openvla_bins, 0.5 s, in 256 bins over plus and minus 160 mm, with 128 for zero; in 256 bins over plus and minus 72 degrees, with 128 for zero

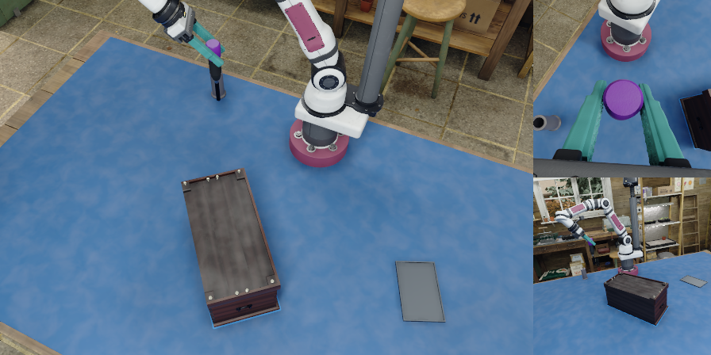R -114 -291 1103, 63 44 64, -2 83 -56, 35. Camera 1068, 0 -57 -82

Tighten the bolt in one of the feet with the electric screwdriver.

145 191 73 128 158 171 78
